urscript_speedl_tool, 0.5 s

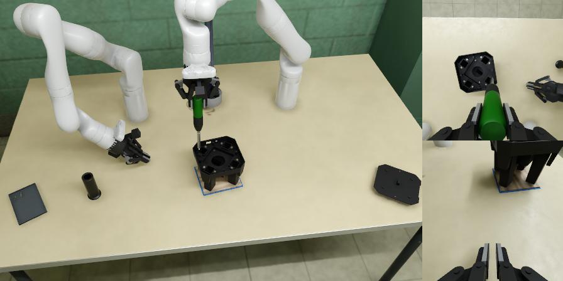R -258 1061 910, 68 72 8, 11 0 -99, 10. L -46 755 873, -2 100 -1, -99 -2 -12, 31. Camera 1121, 0 73 68, 100 1 0

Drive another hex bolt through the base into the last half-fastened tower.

speedl(in_tool([0.000, 0.000, 0.000, 0.00, 0.00, 0.00]), a=5) # right
rq_move(225) # right
speedl(in_tool([0.000, -0.004, 0.039, 0.00, 0.00, 0.00]), a=5) # left
rq_move(193) # left
